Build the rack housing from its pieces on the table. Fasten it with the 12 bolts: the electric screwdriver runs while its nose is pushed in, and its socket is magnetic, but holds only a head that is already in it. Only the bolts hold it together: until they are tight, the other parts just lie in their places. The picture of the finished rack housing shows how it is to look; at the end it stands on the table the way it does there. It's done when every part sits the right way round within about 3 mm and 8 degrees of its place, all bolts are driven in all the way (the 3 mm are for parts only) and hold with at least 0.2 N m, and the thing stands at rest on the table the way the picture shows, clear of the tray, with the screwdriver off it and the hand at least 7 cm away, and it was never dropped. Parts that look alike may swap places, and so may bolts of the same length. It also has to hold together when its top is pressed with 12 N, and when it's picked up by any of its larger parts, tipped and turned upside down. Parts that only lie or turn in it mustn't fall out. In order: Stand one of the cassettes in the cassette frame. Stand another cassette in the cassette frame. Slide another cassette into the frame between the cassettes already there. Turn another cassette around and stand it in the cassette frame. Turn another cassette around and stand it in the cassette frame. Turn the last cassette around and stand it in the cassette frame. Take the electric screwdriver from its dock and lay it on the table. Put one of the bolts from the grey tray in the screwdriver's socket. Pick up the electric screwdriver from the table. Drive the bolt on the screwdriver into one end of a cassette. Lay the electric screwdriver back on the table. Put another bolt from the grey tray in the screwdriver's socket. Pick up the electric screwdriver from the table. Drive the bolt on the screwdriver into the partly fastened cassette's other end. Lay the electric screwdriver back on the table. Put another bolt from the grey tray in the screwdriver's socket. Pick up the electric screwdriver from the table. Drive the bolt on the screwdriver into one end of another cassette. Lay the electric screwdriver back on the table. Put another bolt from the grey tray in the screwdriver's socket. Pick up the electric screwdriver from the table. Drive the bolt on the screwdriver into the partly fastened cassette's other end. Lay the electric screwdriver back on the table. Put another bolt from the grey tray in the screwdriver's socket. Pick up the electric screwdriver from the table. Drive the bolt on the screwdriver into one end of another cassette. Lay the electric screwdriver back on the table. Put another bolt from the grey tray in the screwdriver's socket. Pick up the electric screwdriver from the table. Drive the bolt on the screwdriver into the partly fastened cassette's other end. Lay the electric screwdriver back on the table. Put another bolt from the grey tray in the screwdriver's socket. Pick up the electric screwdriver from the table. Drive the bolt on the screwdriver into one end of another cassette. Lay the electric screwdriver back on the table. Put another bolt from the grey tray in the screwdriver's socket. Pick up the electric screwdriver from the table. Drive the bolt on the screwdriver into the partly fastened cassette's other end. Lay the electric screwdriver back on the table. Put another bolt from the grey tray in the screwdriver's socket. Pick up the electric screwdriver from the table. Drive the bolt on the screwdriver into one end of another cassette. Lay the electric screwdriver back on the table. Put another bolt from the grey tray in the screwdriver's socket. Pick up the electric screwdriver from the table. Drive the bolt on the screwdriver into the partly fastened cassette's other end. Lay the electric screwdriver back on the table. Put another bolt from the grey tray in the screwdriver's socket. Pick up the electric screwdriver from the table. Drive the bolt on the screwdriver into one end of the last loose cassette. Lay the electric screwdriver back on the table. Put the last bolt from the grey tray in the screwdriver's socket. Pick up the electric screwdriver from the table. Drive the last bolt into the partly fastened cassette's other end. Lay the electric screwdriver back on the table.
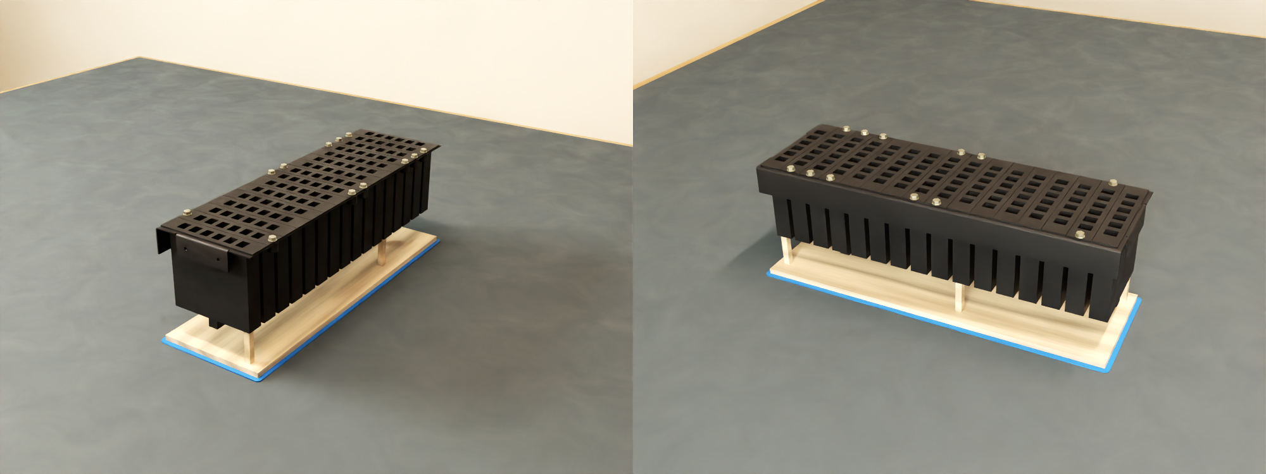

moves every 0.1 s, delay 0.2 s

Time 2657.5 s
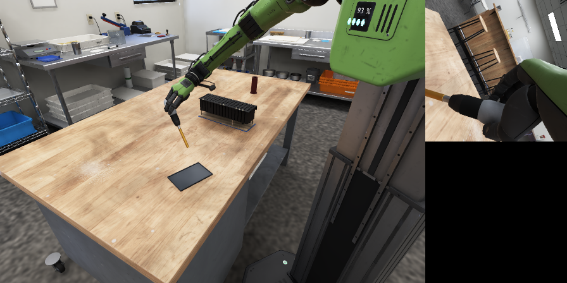C533 R457601467441579484479466408026t515524624i524567625m506564625r489543556e534523471

hold
hold
hold
hold
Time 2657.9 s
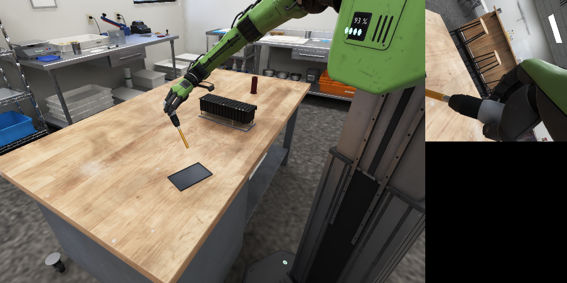C533 R457602467442579483480466408026t515524624i524567625m506564625r489543556e534524471

hold
R501503501499503498500
R500507502497508495500
R499511502495513491500
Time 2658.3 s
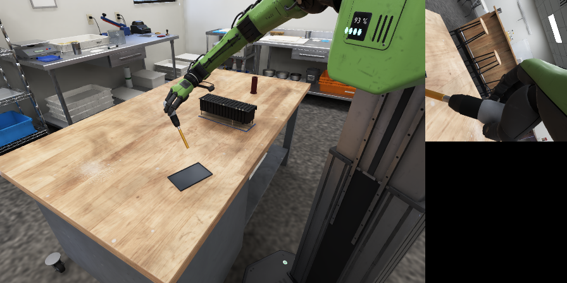C533 R457602467442579483480466408026t515524624i524567625m506564625r489543556e534524471

R499515502493516489500
R500517502492518488500
R501518503491519489500
R501517503491519489500
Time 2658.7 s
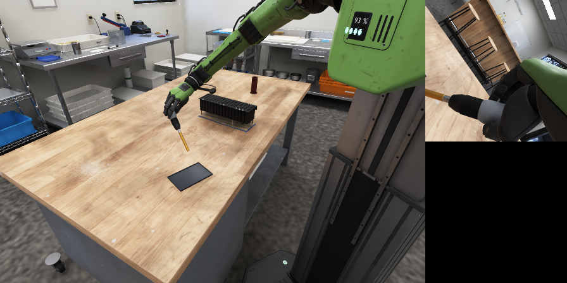C533 R457607468449585487460463416026t515524624i524567625m506564625r489543556e535527470

R501516502491518489500
R500515501490518490500
R500515502490519490500
R501515502490519490500
